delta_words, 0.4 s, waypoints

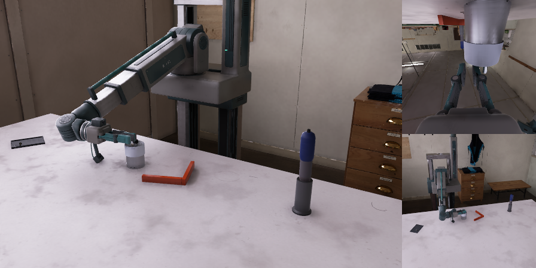R -226 415 1119, 93 3 -37, 37 4 93, 14. Base. Camera 515, 0 34 94, 100 0 0

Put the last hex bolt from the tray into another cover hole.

R left 24 up 21 away 10 tipnear 13 cw 4 tipleft 8 open 3
